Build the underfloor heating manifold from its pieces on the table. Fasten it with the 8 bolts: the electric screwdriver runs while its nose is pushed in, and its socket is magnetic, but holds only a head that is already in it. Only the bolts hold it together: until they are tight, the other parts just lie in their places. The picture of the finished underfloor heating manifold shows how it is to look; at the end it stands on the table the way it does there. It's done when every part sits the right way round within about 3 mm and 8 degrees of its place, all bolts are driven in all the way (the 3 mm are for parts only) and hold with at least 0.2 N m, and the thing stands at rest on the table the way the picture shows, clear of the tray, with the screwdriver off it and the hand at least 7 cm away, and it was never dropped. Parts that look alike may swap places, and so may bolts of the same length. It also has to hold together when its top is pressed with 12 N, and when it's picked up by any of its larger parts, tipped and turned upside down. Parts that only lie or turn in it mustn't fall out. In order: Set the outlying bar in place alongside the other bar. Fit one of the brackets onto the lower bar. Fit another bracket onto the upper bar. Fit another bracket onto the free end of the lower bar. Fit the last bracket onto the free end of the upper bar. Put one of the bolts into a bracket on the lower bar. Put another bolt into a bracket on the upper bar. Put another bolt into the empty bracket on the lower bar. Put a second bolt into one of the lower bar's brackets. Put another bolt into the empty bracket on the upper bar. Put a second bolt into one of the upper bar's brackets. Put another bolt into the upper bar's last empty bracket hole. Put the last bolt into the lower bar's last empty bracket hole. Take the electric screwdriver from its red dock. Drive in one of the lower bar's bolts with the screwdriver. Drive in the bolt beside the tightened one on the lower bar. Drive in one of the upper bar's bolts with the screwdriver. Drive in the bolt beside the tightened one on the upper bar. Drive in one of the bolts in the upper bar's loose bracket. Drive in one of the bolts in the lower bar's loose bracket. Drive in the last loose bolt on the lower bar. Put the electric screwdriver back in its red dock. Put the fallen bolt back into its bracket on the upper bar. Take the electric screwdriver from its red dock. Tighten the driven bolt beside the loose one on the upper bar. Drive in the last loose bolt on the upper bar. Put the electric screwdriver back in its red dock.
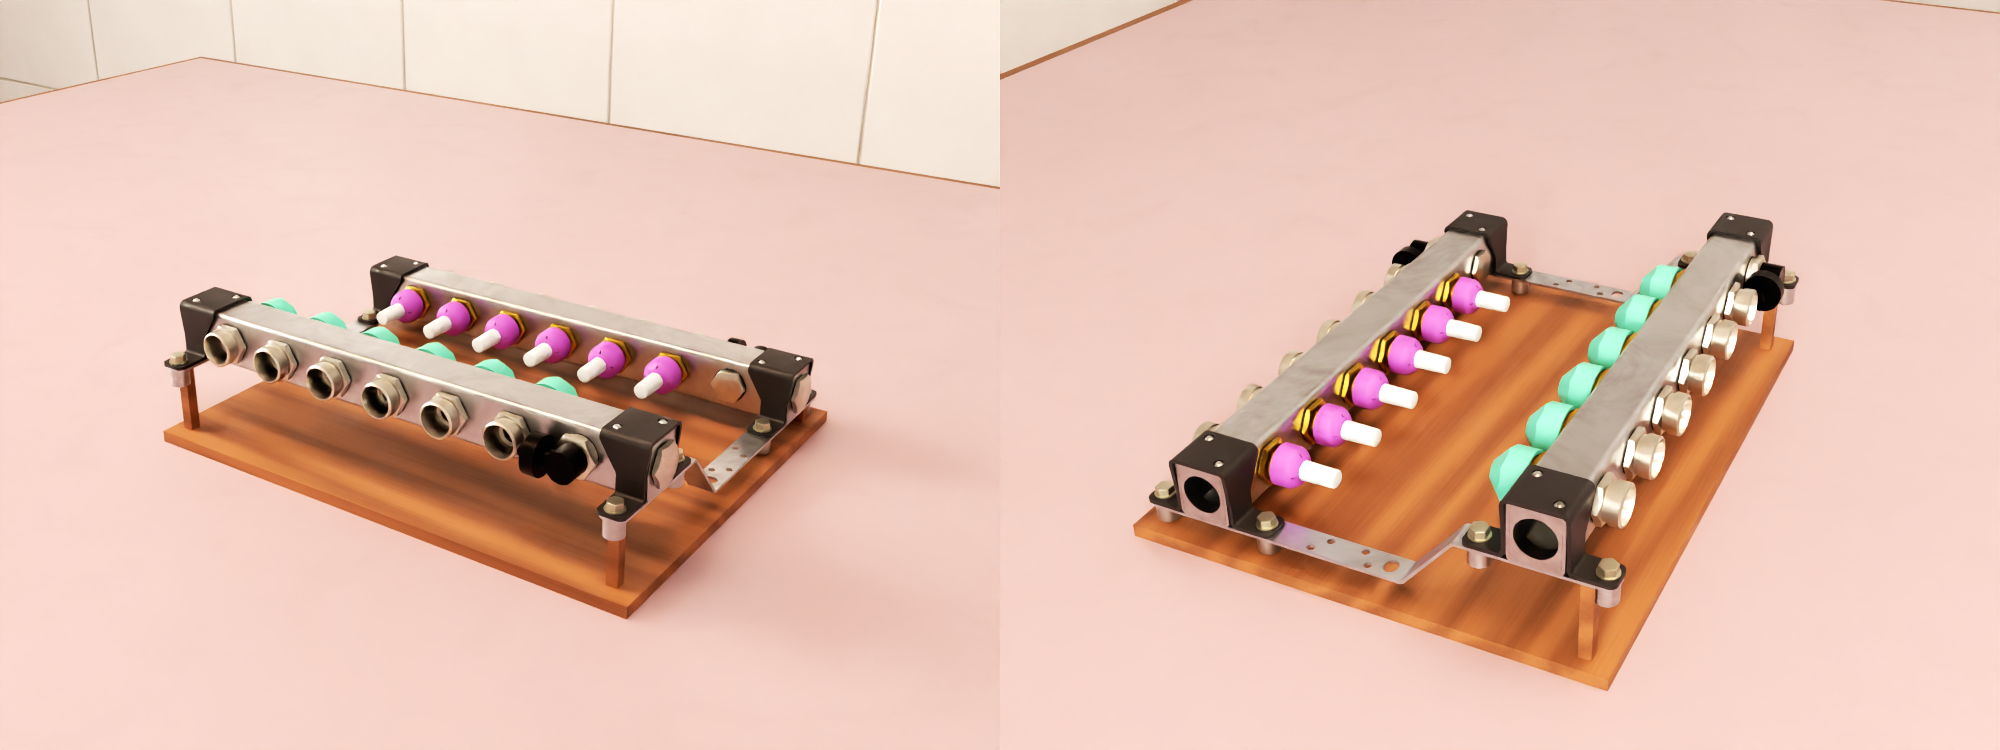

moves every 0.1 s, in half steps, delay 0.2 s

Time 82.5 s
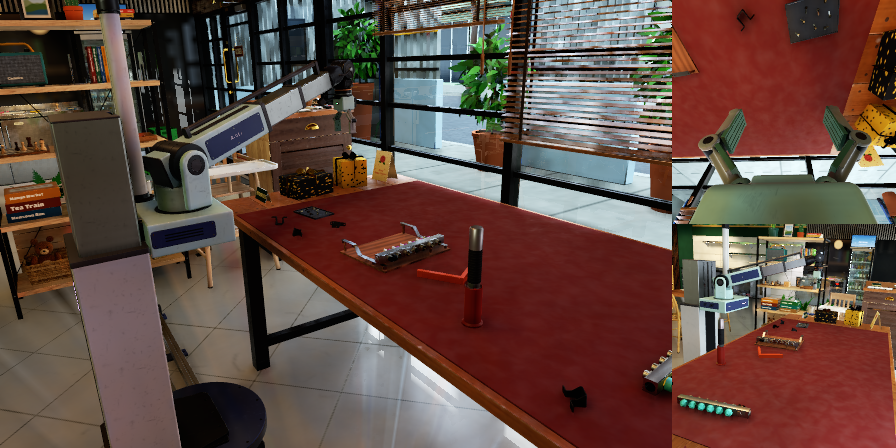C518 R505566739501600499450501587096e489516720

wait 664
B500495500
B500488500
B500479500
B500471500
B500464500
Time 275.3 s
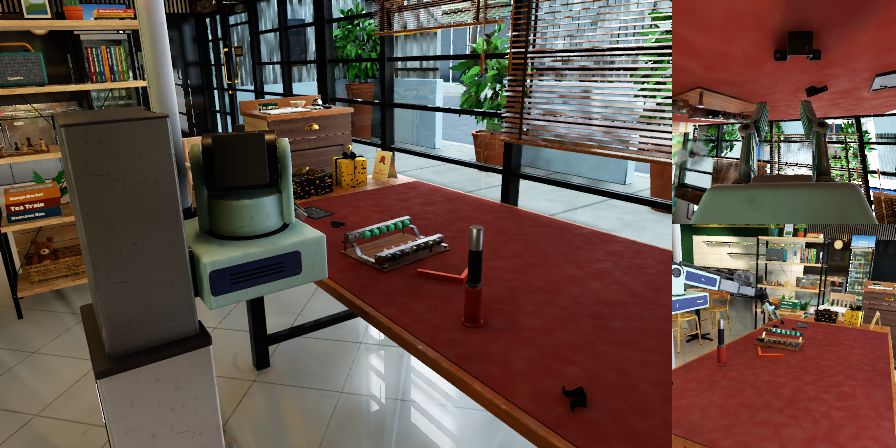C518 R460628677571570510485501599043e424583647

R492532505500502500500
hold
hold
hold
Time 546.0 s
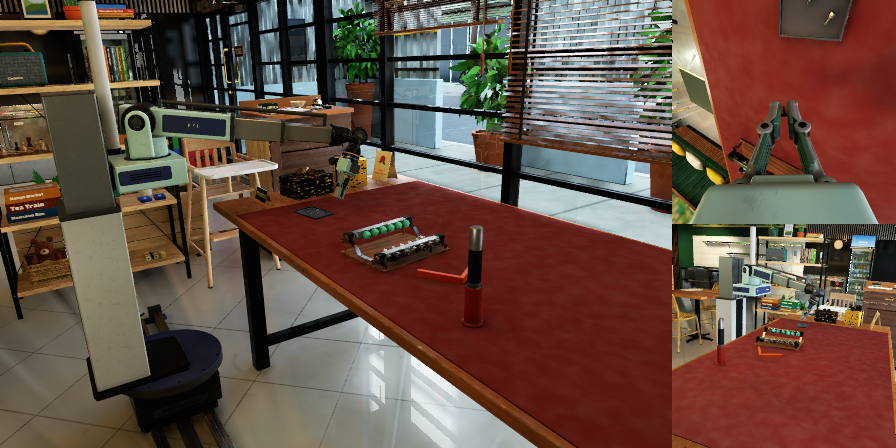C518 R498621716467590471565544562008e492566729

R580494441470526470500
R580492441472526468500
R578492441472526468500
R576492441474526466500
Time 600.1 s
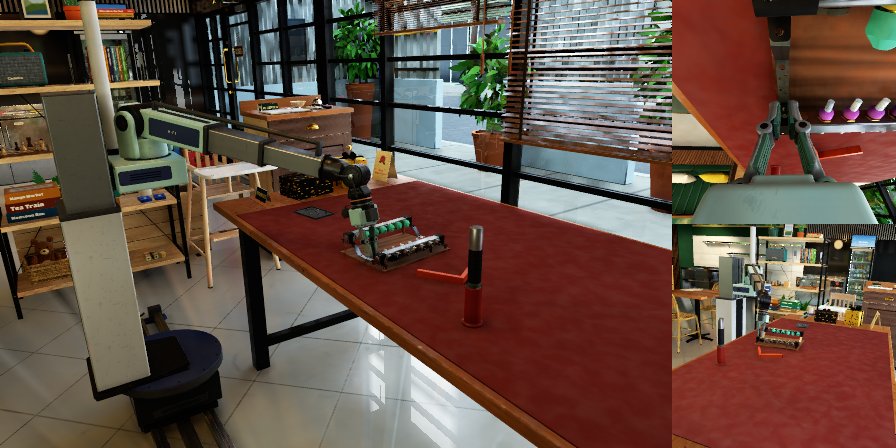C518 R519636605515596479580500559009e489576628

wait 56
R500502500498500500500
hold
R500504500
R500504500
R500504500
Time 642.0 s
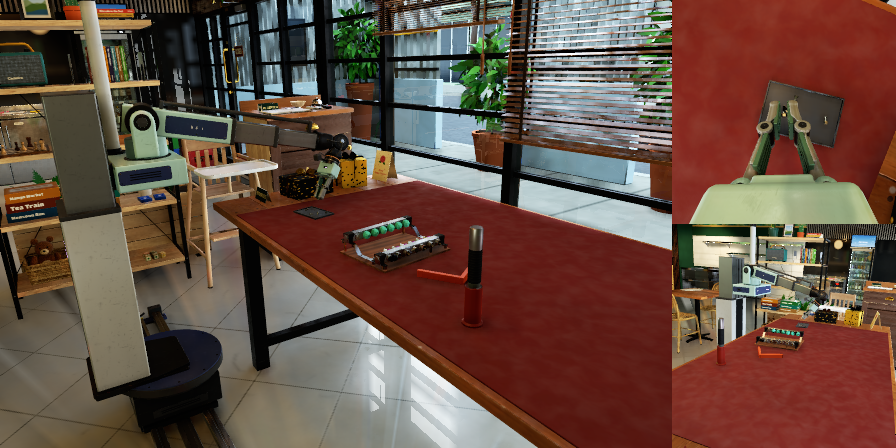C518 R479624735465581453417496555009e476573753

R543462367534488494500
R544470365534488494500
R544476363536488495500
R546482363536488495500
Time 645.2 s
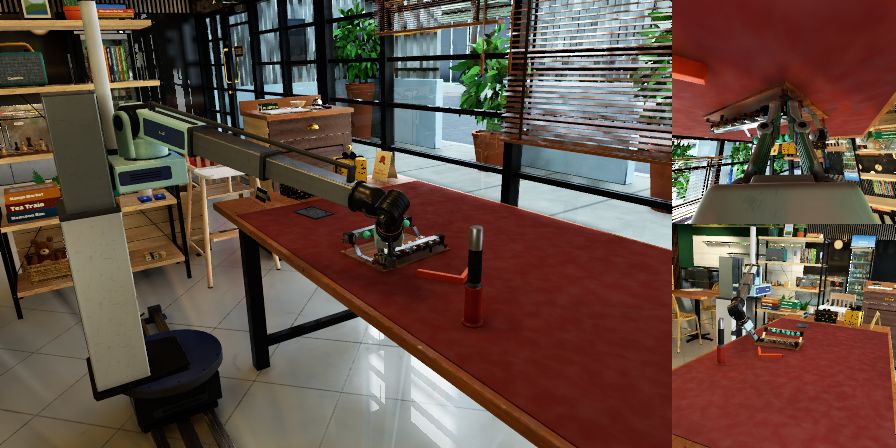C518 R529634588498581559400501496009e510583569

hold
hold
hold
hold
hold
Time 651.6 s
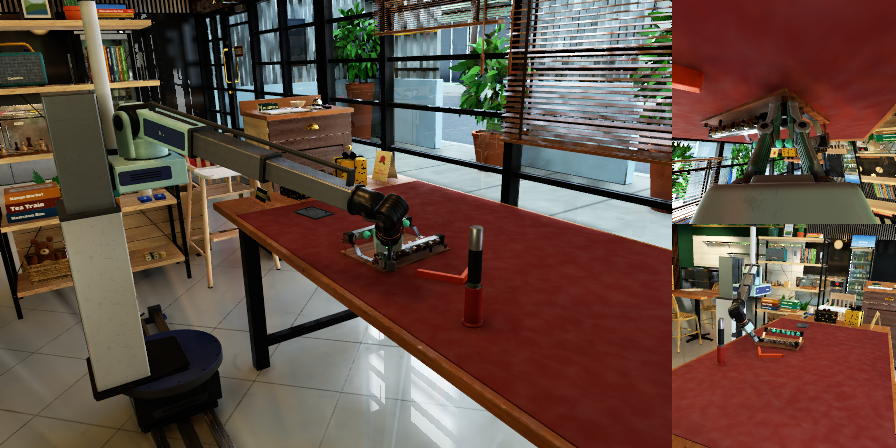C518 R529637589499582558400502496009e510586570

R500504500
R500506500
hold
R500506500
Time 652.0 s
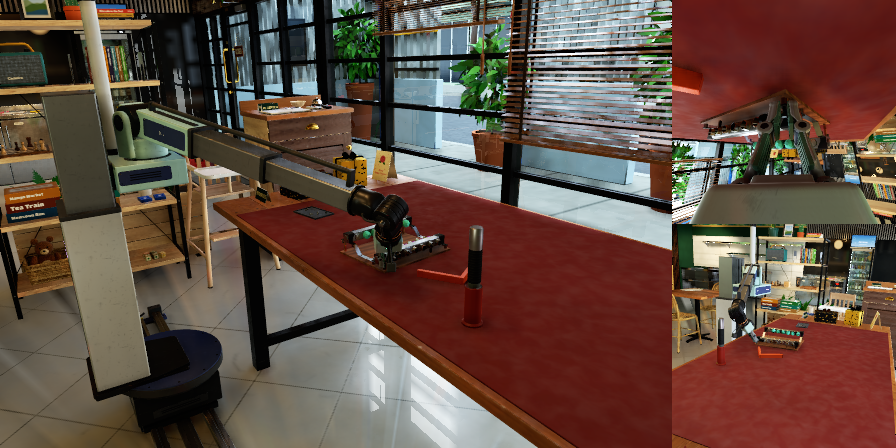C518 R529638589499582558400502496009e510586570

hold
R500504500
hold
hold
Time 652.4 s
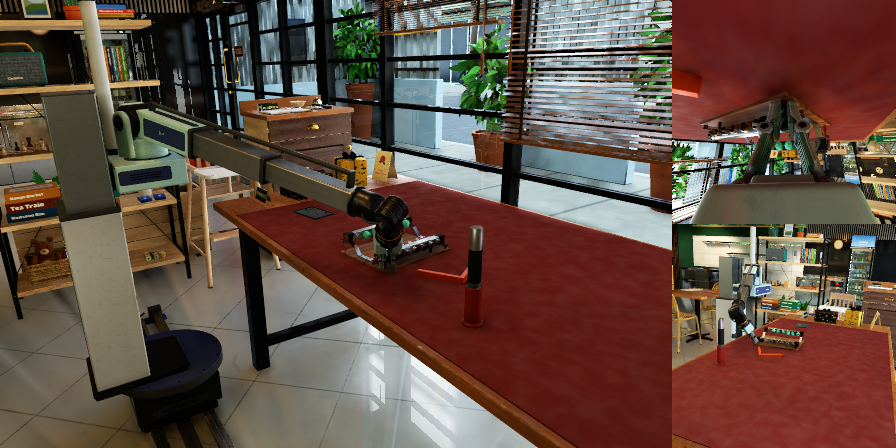C518 R529639589499582558400502496009e510587570

hold
hold
hold
hold
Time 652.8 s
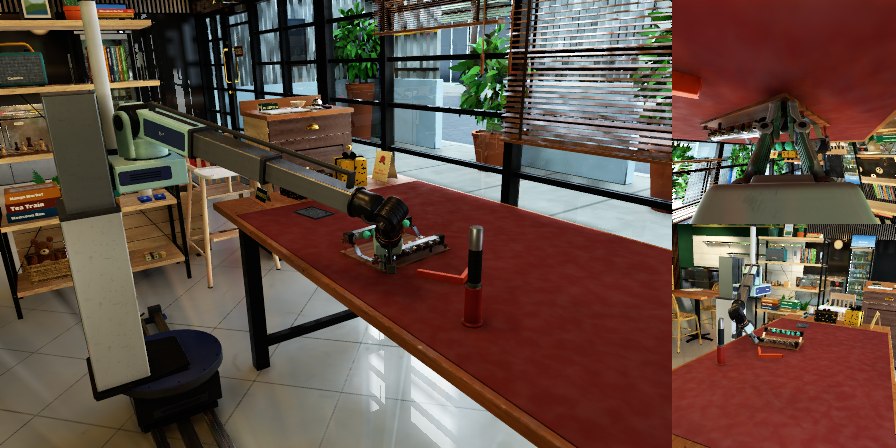C518 R529639589499582558400502496009e510588570

hold
hold
hold
hold
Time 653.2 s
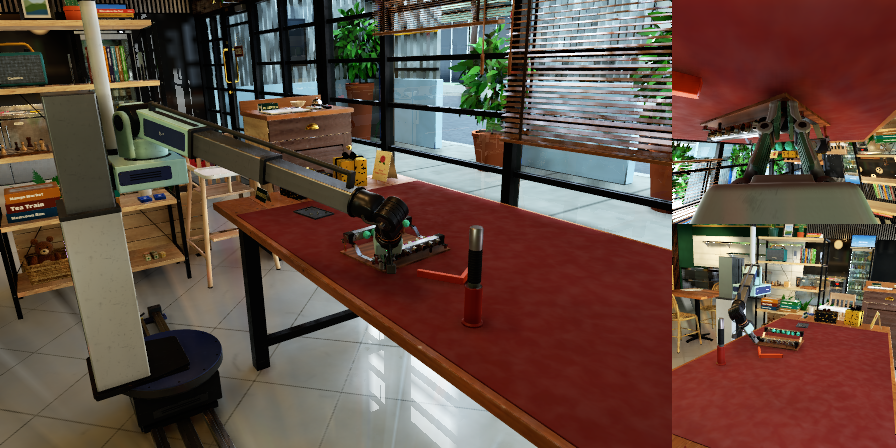C518 R529639589499582558400502496009e510588570

hold
hold
hold
hold
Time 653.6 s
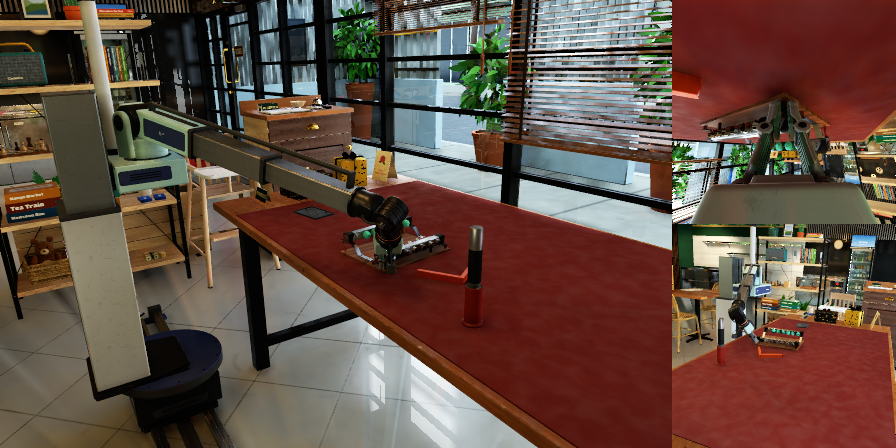C518 R529639589499582558400502496009e510587570

hold
hold
hold
hold
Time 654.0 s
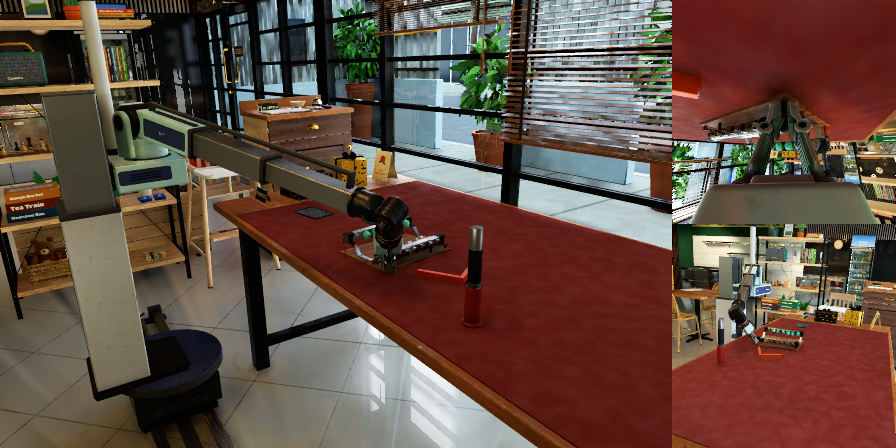C518 R529639589499582558400502496009e510587570

hold
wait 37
R500500500500500500515
R500500500500500500505
hold
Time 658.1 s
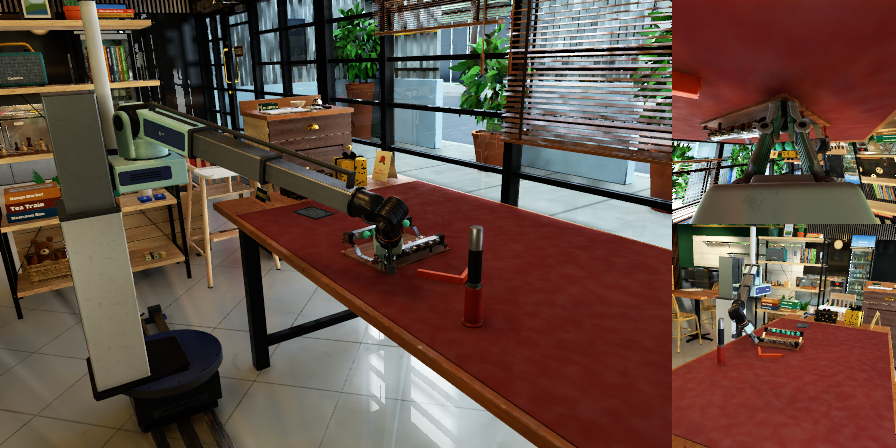C518 R529639589499582558400502496009e510587570

hold
hold
hold
hold
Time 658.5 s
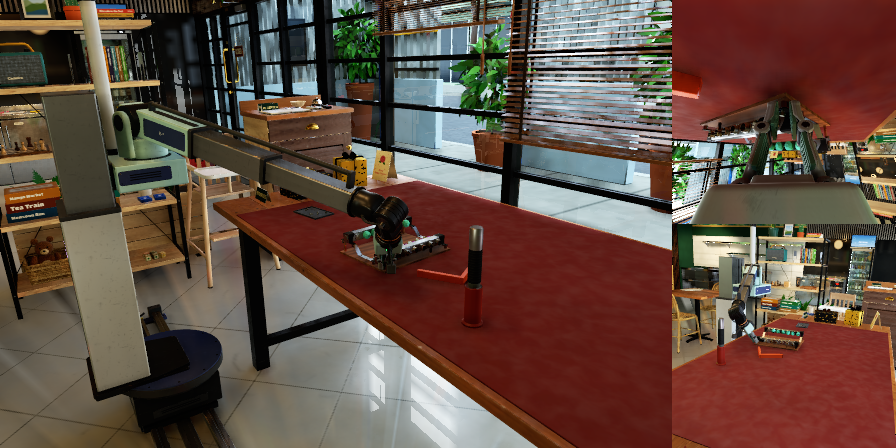C518 R529639589499582558400502496014e510587570

hold
hold
hold
hold
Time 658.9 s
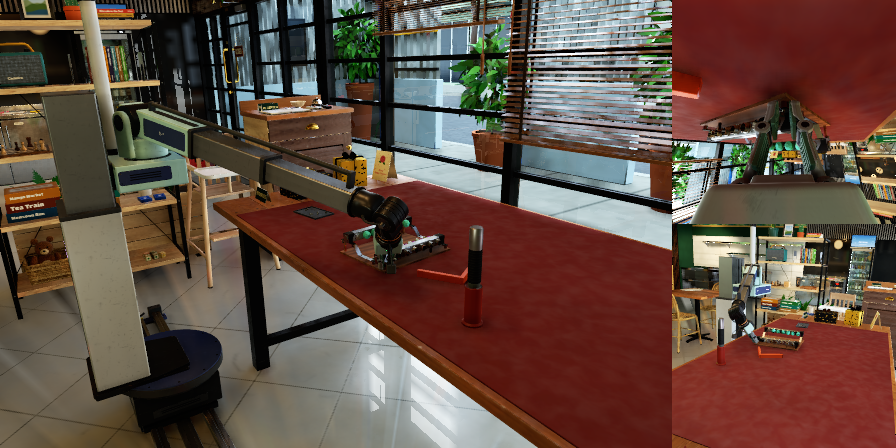C518 R529639589499582558400502496014e510588570

hold
hold
hold
hold
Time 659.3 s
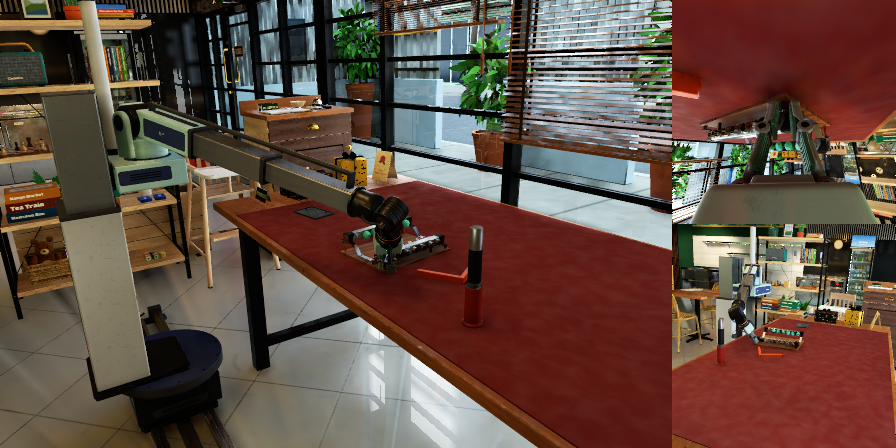C518 R529639589499582558400502496014e510587570

hold
hold
hold
hold
hold
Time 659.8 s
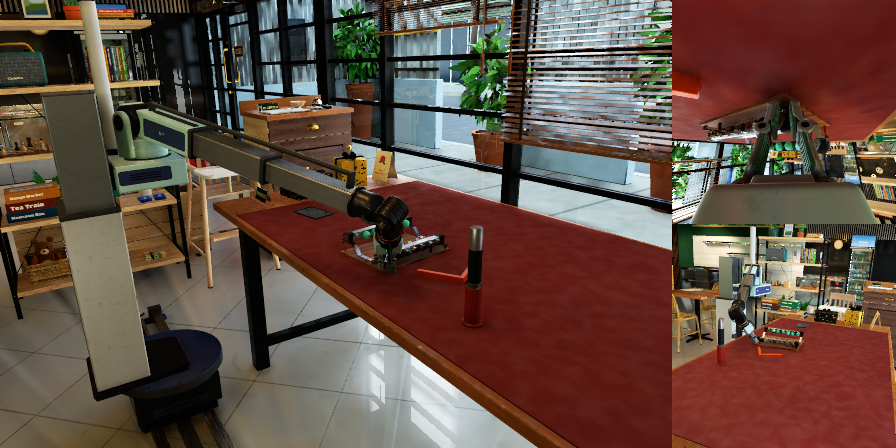C518 R529639589499582558400502496014e510587570

hold
hold
hold
hold
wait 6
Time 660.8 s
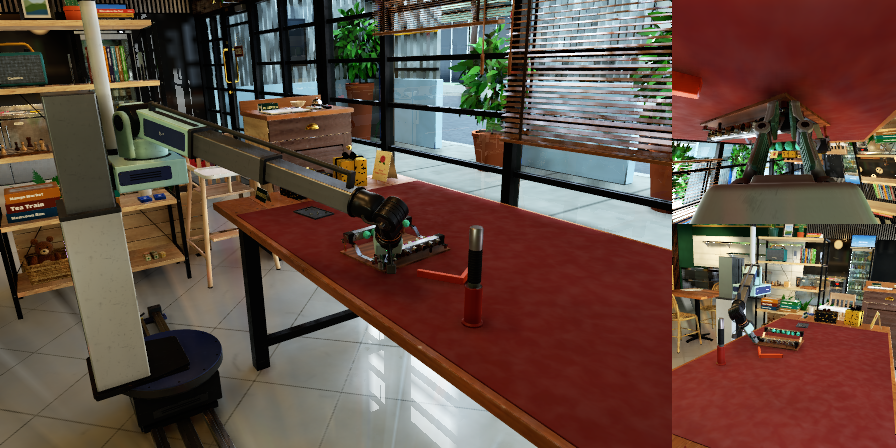C518 R529639589499582558400502496014e510587570

hold
hold
hold
hold
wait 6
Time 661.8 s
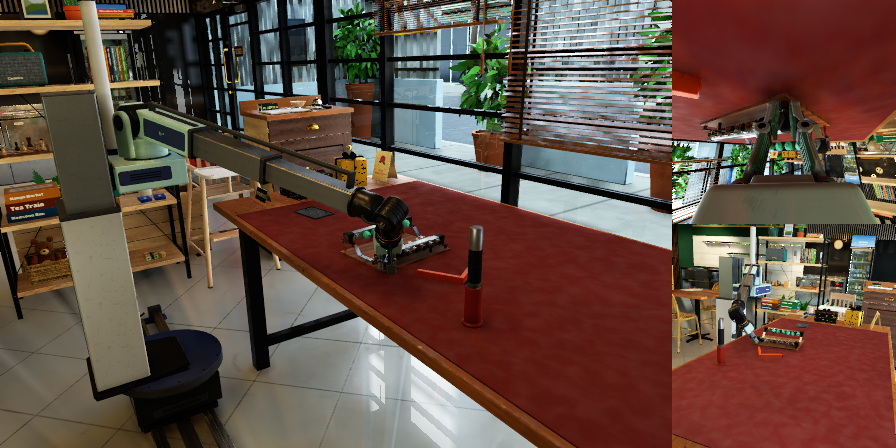C518 R529639589499582558400502496014e510587570

hold
hold
hold
hold
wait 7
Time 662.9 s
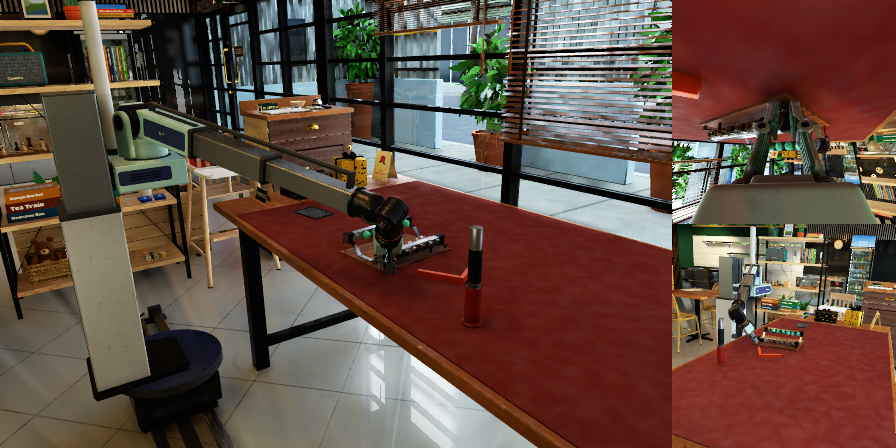C518 R529639589499582558400502496014e510587570

hold
hold
hold
hold
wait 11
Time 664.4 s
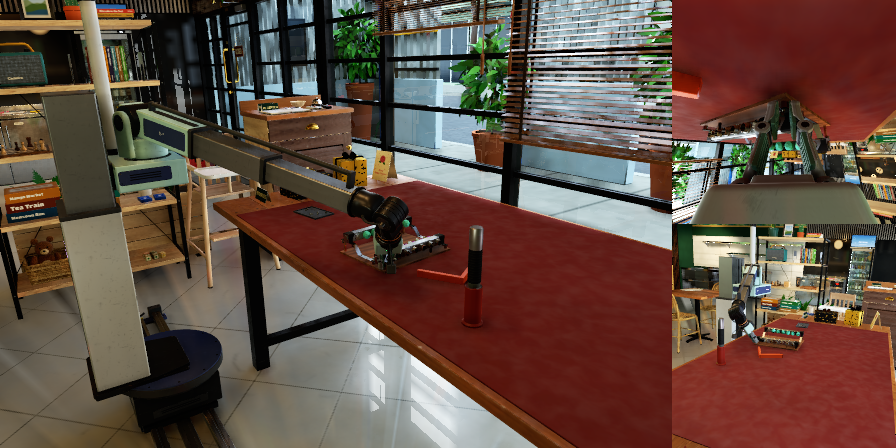C518 R529639589499582558400502496014e510587570

hold
hold
hold
hold
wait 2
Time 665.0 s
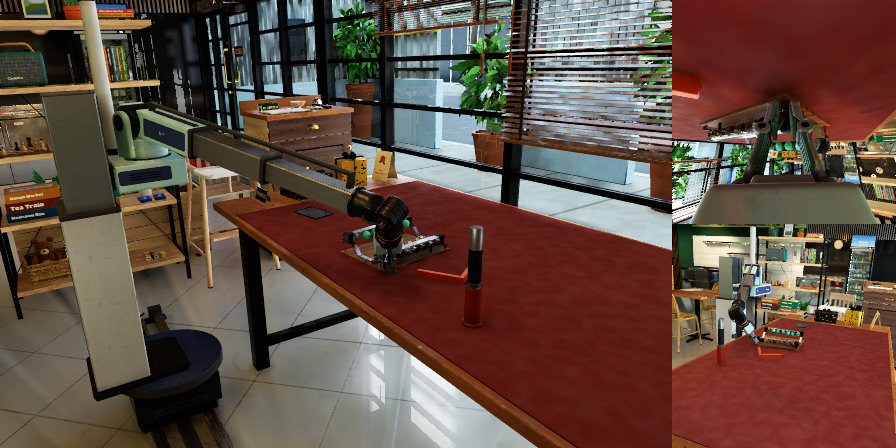C518 R529639589499582558400502496014e510587570

hold
hold
hold
hold
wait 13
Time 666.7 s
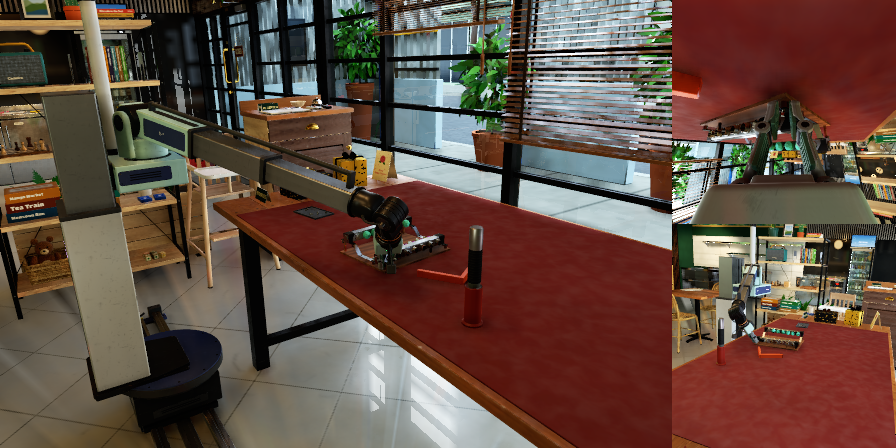C518 R529639589499582558400502496014e510587570

hold
hold
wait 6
R500498498
R500492494
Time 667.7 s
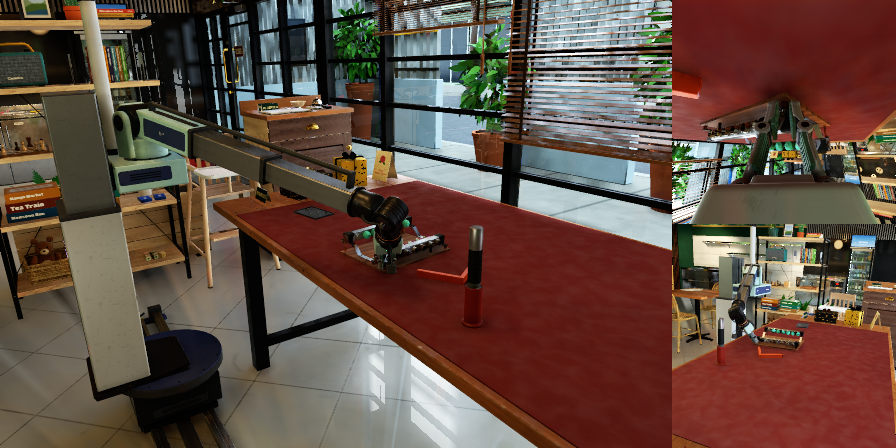C518 R529639589499582558400502496014e510587570

R501480488
R499466480
R497452480
R490444493498500500500
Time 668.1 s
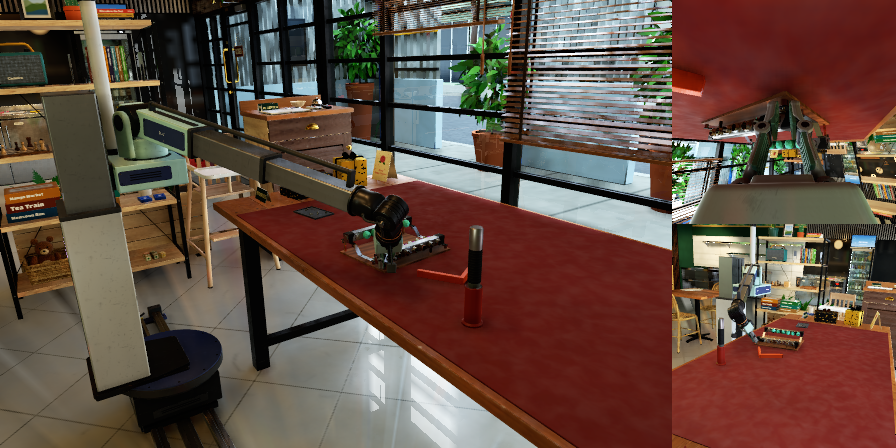C518 R529637588499582558400502496014e510586570

R483440521494500502500
R470442560488500501500
R461448594480500501500
R456458617472500502500
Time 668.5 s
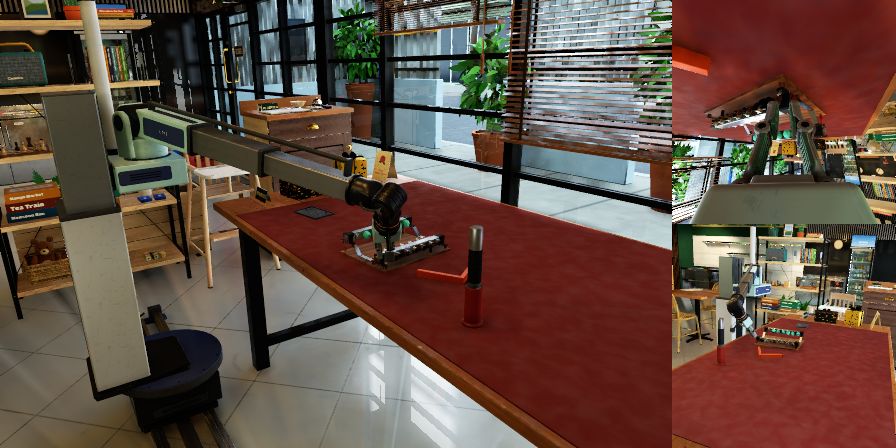C518 R527628588499583556400502496014e509579569

R453468627464502501500
R452476635460502503500
R452482637458502503500
R452486637456502501500
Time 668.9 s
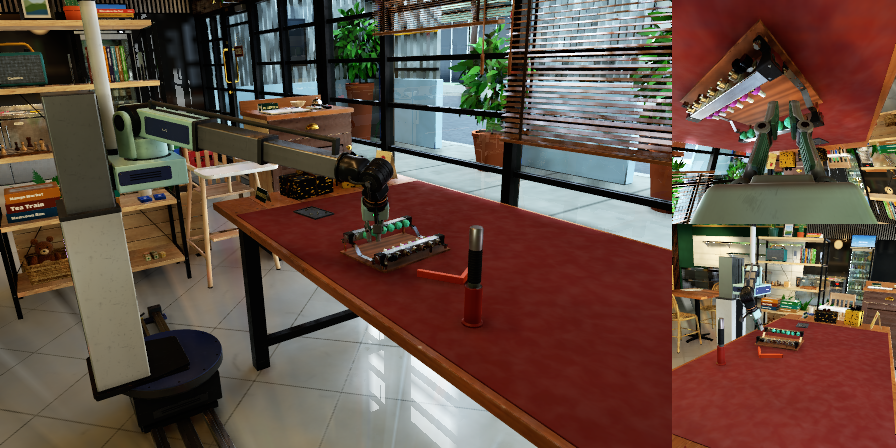C518 R520622608499591540400500497014e500567598

R452488635456502501500
R452492637456502501500
R452494637456502501500
R452498639456502501500
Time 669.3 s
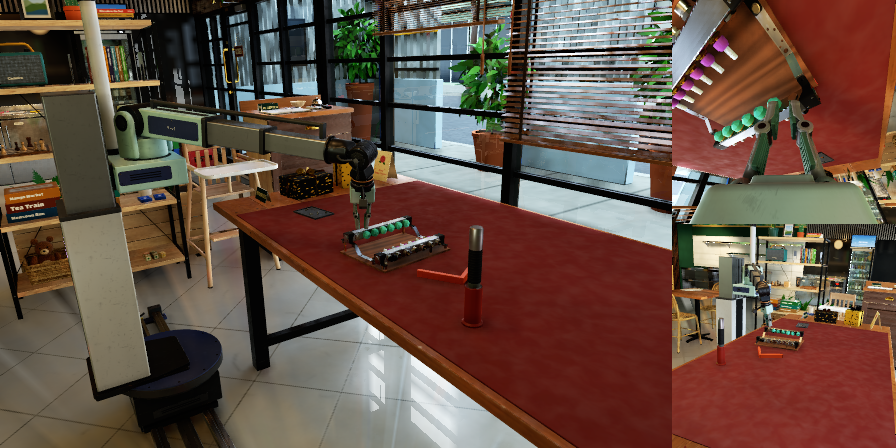C518 R512619630498598517400498498014e491561630

R450498639456502501500
R450498639458502501500
R448498639458502501500
R450500637456502501500
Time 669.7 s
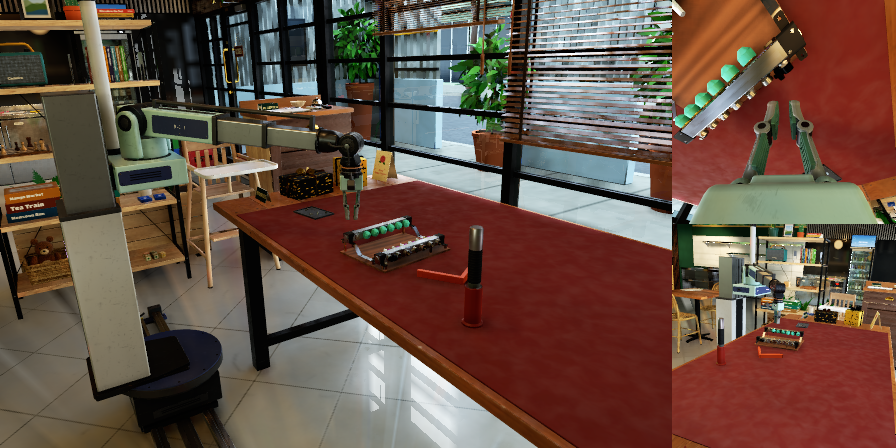C518 R506619649498600496400498500014e485560654

R450500637456502501500
R452502639456502501500
R452504639456502501500
R452506639456502501500
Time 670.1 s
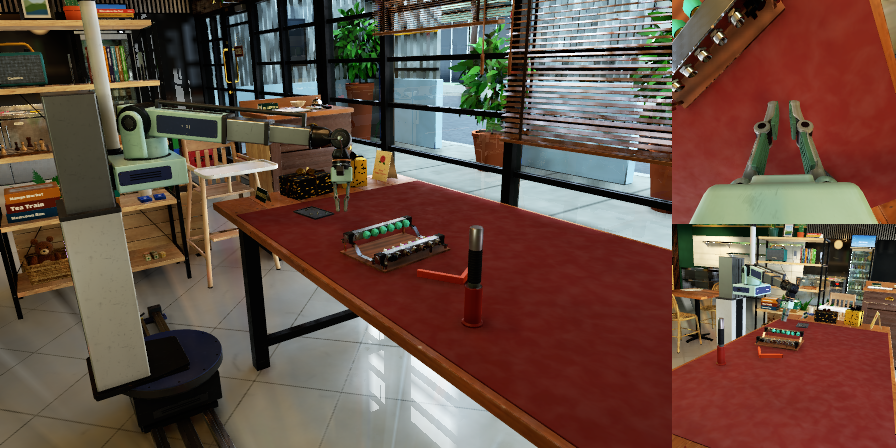C518 R498619671497596473400497501014e476561685

R452506639458502501500
R454508637458502499500
R452510637456502499500
R452512639456502499500
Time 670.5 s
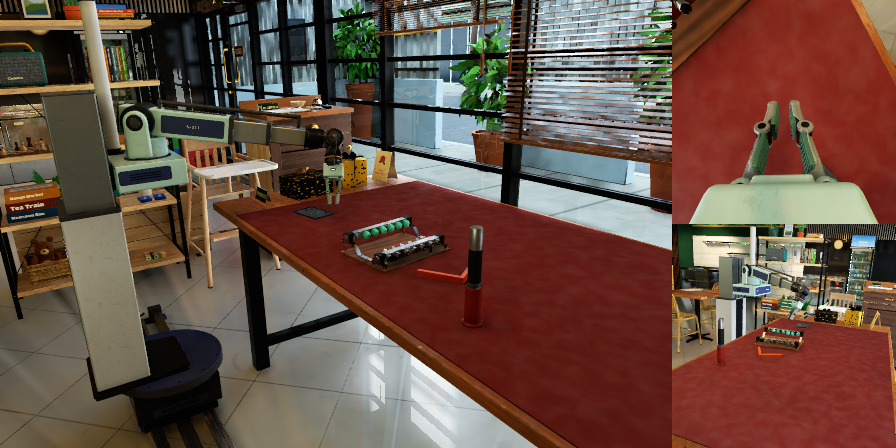C518 R491620693497587451400498503014e469565715

R452514639456502501500
R454518639458502501500
R455526633462500499500
R457538623468500500500
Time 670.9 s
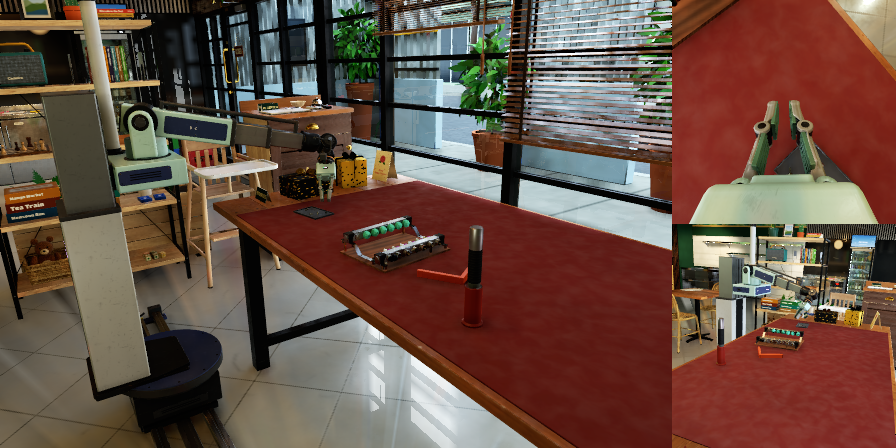C518 R483622715497573431400499504014e463573743

R460548607476500500500
R470558582484502501500
R480562557
R488558531496502500500
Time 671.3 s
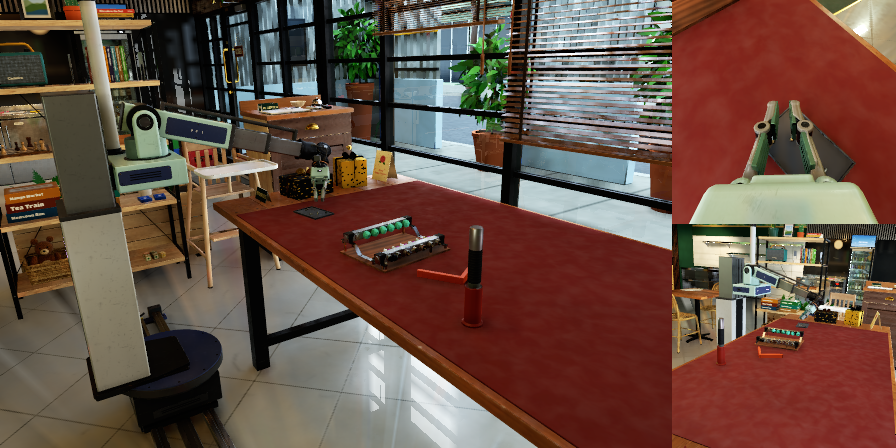C518 R477627735497560420400500504014e458585767

R495546516
R498528506500500500500
R500514502
hold
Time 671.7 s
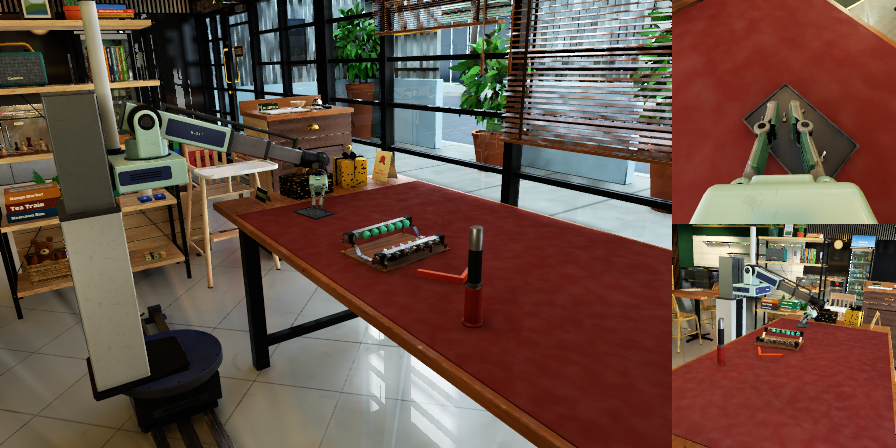C518 R475636740496557418400501505014e457594775

hold
hold
hold
hold
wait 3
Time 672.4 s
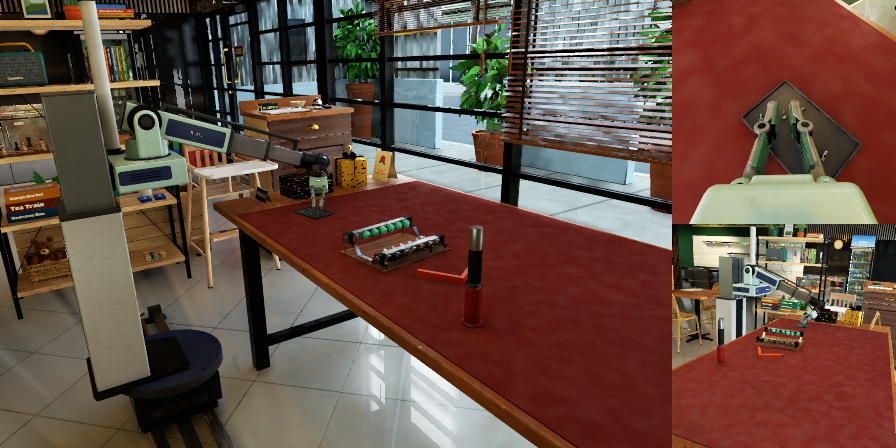C518 R475637740496557418400500505014e457596775

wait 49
R500504500
R502508500
R502512500500502500500
R502514500
R500514500
R500512500
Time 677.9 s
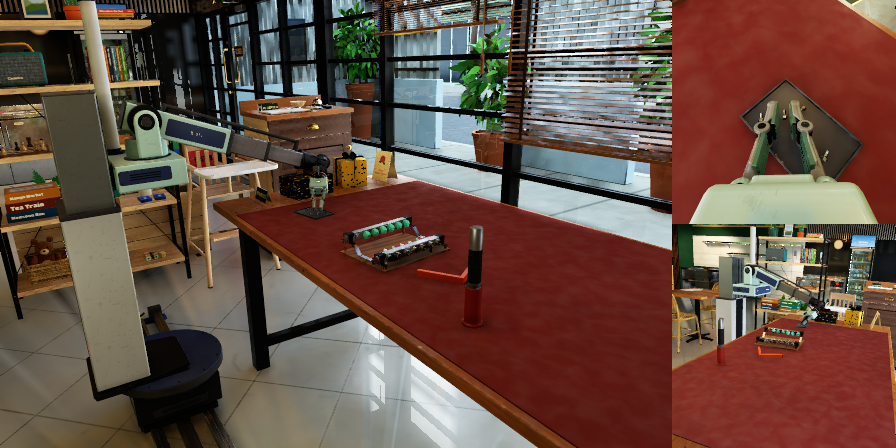C518 R475638740496557418400500505014e457597775

R500510500
R500508500
R500506500
hold
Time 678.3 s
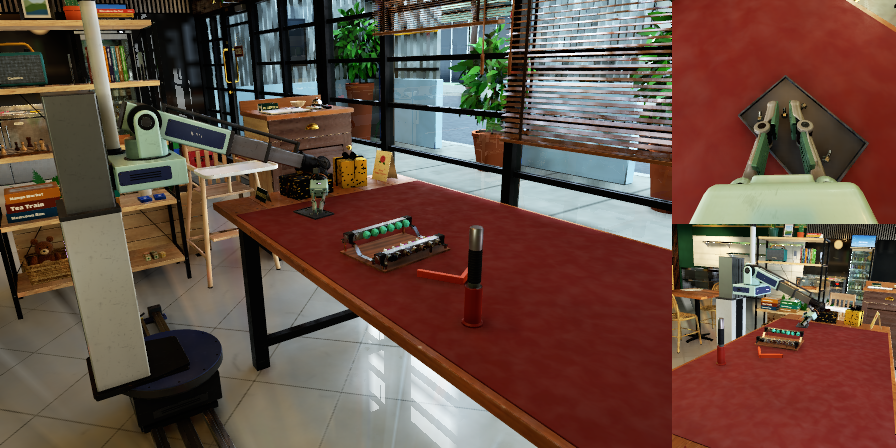C518 R475640740496557418400500506014e457598775

R500502500
R500502500500500500487
hold
hold
hold
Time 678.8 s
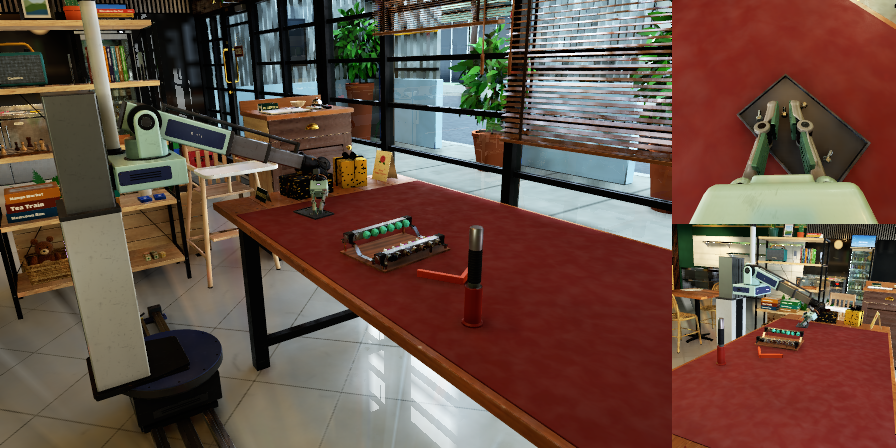C518 R475641740496557418400500506014e457599775

R500498500
hold
hold
R500502498
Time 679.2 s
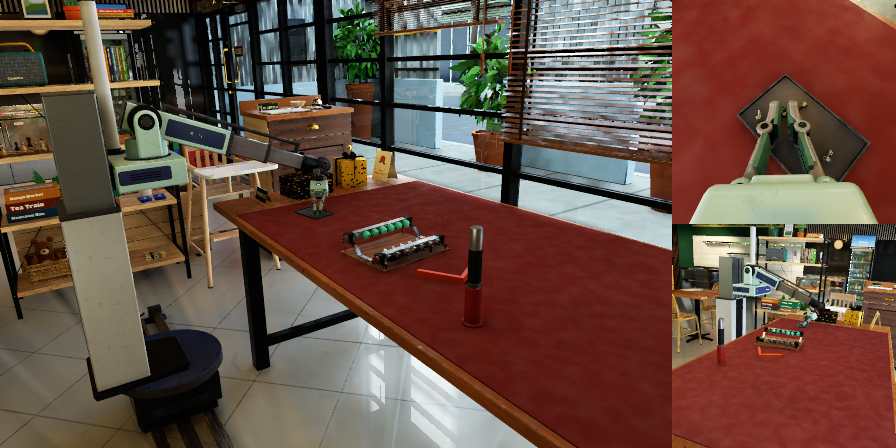C518 R475641740496557418400500506009e457599775

hold
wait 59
R500494500
R500482500
R500464494
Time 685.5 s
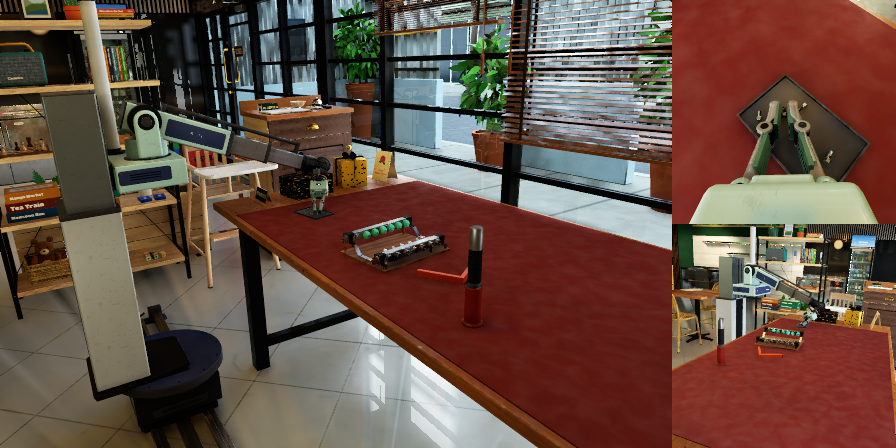C518 R475641740496557418400500506009e457599775

R503448484502500500500
R511442463506498500500
R517442435512498501500
R524446409522498504500
